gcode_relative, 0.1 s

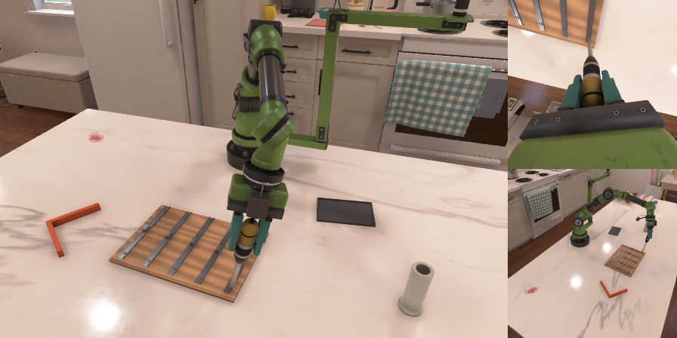R 536 174 159, 26 -15 -95, -31 92 -23, 35. Camera 988 351 632, -79 -28 -54, -33 95 -1

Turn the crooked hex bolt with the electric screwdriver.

G91 G1 X-0.4 Y-0.3 Z-1.9 A0.0 B0.0 C0.0 S0.0
